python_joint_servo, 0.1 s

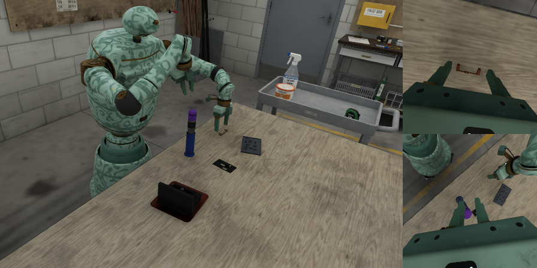R joints 100 23 -52 108 149 -134 -19, 452 -45 292, -1 34 -94, 43 85 30, 24. L joints 76 42 -68 106 111 -120 97, 511 200 39, 2 0 -100, 5 100 1, 80. Torso joints 209. Base. Camera 1113 -1050 784, -43 75 -50, 84 54 9
right.servo_j([1.739, 0.409, -0.915, 1.879, 2.601, -2.339, -0.337])
right.gripper.move(0.024)
left.servo_j([1.323, 0.731, -1.179, 1.854, 1.930, -2.101, 1.692])
left.gripper.move(0.080)
torso.move(0.209)
base.move(0.000, 0.000, 0.000)

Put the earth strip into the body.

left.servo_j([1.284, 0.719, -1.172, 1.829, 1.870, -2.067, 1.654])
